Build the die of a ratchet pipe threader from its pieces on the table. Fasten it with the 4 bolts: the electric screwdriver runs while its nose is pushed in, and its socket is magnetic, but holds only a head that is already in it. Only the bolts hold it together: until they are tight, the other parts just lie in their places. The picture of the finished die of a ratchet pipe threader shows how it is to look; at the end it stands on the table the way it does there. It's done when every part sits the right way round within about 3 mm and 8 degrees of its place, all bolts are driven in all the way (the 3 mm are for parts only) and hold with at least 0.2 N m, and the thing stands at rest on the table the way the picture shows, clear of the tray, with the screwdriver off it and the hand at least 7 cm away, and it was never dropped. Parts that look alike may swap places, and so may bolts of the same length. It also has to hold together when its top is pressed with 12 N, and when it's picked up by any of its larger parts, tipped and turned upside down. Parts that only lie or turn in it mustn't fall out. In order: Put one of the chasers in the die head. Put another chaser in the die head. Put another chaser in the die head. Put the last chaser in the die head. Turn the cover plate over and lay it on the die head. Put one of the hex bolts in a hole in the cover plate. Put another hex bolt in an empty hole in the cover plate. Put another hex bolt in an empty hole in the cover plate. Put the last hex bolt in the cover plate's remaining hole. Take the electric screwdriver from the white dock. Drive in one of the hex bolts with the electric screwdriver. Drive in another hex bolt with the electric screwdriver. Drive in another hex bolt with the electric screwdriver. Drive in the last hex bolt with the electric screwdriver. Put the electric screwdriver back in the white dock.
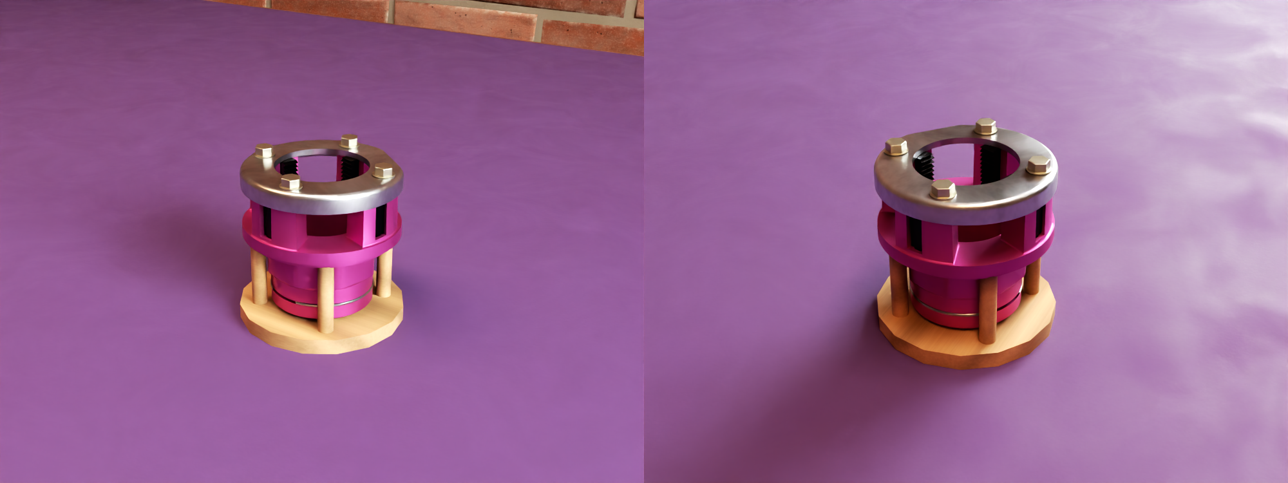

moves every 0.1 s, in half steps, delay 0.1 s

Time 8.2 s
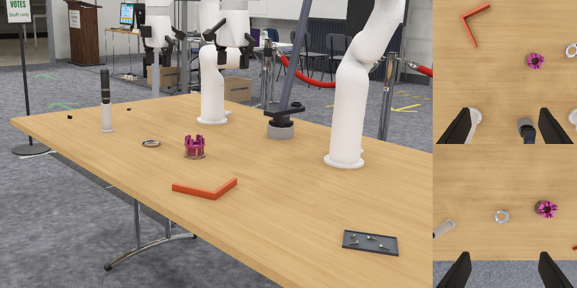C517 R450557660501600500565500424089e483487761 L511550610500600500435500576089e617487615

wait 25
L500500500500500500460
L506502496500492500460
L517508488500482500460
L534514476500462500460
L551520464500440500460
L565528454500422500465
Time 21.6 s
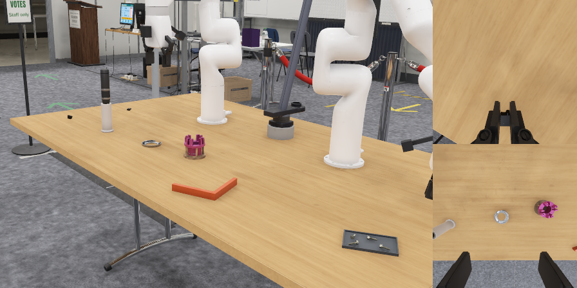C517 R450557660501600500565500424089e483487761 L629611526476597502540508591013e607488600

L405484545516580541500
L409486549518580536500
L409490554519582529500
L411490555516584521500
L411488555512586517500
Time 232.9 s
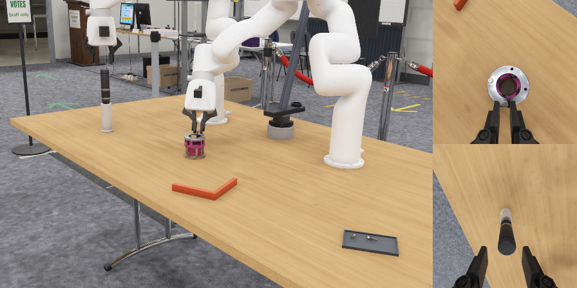C517 R395561701500600499591500542050e491485747 L485606640494587452400498509014e583503666

hold
hold
hold
L499494502
L501484507
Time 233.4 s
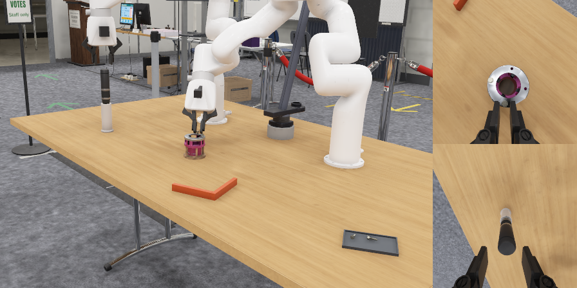C517 R395561701500600499591500542050e491485747 L485606640494587452400498509014e583503667

L506474505504490500500
L520470496509478500510
L535476475518460500500
L550488460528442502500
L561500438532428507500
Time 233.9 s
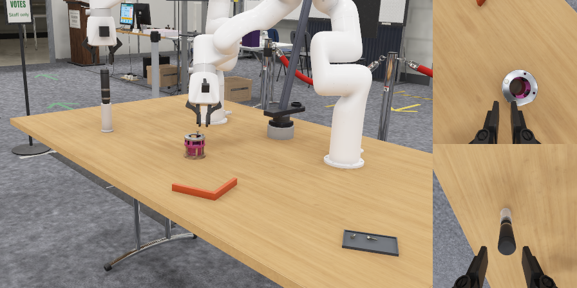C517 R395561701500600499591500542050e491485747 L490600638503592461401497487021e585499662

L568510433535418510500
L569512427530416512500
L565506420521414512500e536478462
L560500418511416510500
L554494415505416504500
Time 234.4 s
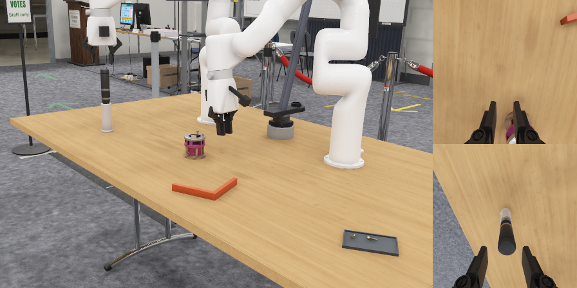C517 R395561701500600499591500542050e491485747 L508601619510599492439499421024e592490646

L553492413501416498500e499510526
L556494412500416496500
L556494412500416496500
L557492405500416496500e473506505
L553490410500418496500
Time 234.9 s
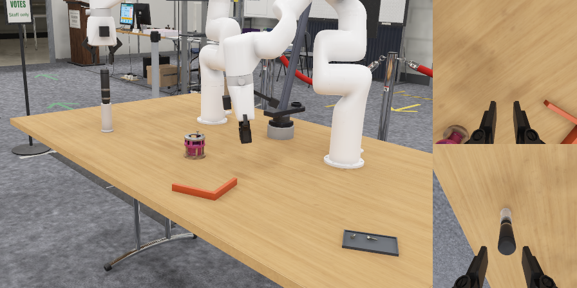C517 R395561701500600499591500542050e491485747 L523600595513599502514500401024e592492651

L553492410501416494500
L551494413503418495500e464496469
L551490413502416496500
L550490415504416497500
L551490413504416497500e477492447
